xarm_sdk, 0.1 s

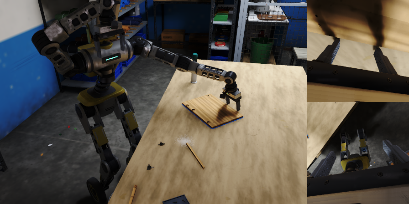R 320 -118 492, 0 0 -100, 0 -100 0, 110. L 536 562 18, 6 25 -97, -97 23 0, 80. Base. Camera 1302 -690 888, -67 54 -51, 65 76 -4
right.set_servo_cartesian([320.2, -118.2, 491.6, 179.9, 0.1, 0.0])
right.set_gripper_position(850)
left.set_servo_cartesian([535.5, 561.9, 18.4, 179.9, 14.8, -103.2])
left.set_gripper_position(618)
base.move(0.0, 0.0, 0.0)

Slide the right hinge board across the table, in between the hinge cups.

right.set_servo_cartesian([320.1, -118.4, 491.7, 179.9, 0.1, 0.0])
left.set_servo_cartesian([530.7, 553.8, 15.5, 179.9, 14.8, -103.2])
